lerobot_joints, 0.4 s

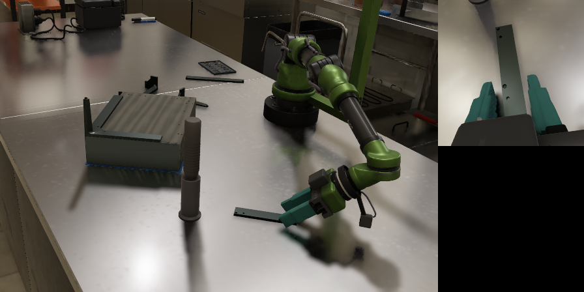R joints -60 80 23 32 -108 117 82, 367 444 21, 56 -52 -64, -68 -73 0, 40. Camera 977 1098 604, -49 -75 -44, -85 52 5
{"j1.pos": -59.9, "j2.pos": 80.3, "j3.pos": 23.4, "j4.pos": 32.3, "j5.pos": -107.8, "j6.pos": 117.4, "j7.pos": 82.2, "grip.pos": 42}

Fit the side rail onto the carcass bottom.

{"j1.pos": -60.1, "j2.pos": 80.6, "j3.pos": 23.1, "j4.pos": 32.1, "j5.pos": -107.9, "j6.pos": 117.4, "j7.pos": 82.3, "grip.pos": 0}
